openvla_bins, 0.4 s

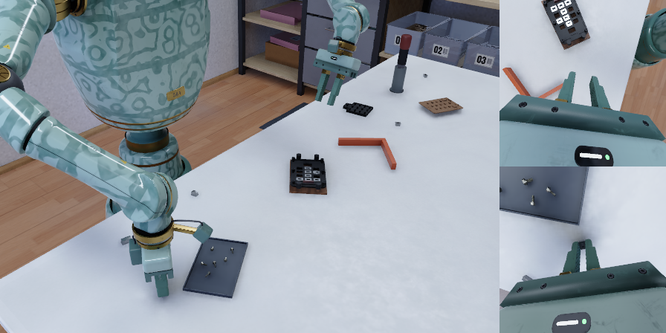R -162 221 870, 0 83 56, 22 54 -81, 11. L 202 -181 1255, -28 93 24, -74 -37 56, 28. Base. Camera 1446, 0 -83 -55

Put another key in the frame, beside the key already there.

133 105 122 127 113 118 16 128 128 128 128 128 128 65 128 128 128
